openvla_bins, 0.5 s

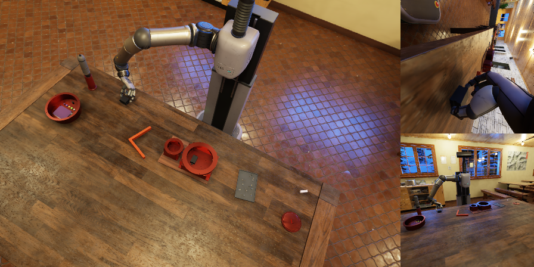R -413 -197 1418, -40 86 30, 86 47 -18, 33, tips 13 8 105, 13 70 105, 5 37 62, -9 34 55. Base. Camera 1168, 10 -51 -85

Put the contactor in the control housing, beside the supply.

126 129 129 128 128 128 104 128 128 128 128 128 128 128 128 128 128 128 128 128 128 128
